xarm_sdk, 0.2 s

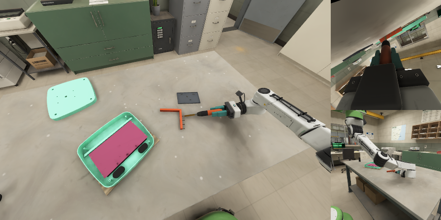R 745 -207 811, 33 90 -28, -85 41 33, 30. Base. Head -20 56. Camera 509 171 1353, 52 -19 -83, -34 -94 0
arm.set_servo_cartesian([745.2, -206.7, 810.9, 130.3, 64.6, -162.7])
arm.set_gripper_position(274)
base.move(0.0, 0.0, 0.0)
head.move(-19.9, 56.1)

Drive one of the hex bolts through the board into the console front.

arm.set_servo_cartesian([746.8, -202.7, 810.6, 130.7, 64.4, -162.2])
arm.set_gripper_position(0)
